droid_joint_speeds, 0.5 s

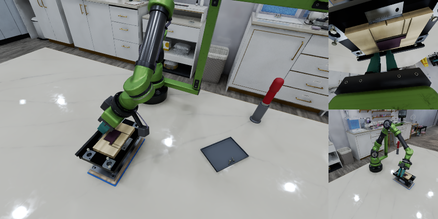R joints -51 24 -35 118 -43 62 110, 349 9 106, 6 -57 -82, 100 1 6, 20. Camera 607 294 500, -70 -25 -67, -38 92 6

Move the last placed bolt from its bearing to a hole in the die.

[0.00, 0.00, 0.00, 0.00, 0.00, 0.00, 0.00, 0.87]
